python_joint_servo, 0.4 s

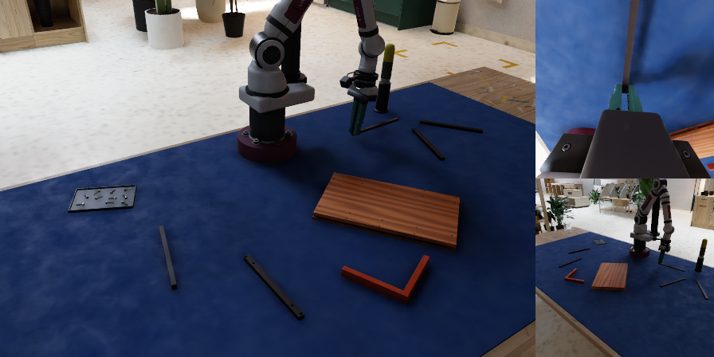R joints -74 30 131 -16 30 -18, 90 250 38, 3 -13 -99, 100 3 2, 9. Camera 1036 -634 653, -72 45 -53, 52 85 1
arm.servo_j([-1.284, 0.526, 2.289, -0.283, 0.523, -0.320])
arm.gripper.move(0.009)

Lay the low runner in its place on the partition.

arm.servo_j([-1.276, 0.442, 2.316, -0.581, 0.640, 0.213])
arm.gripper.move(0.000)
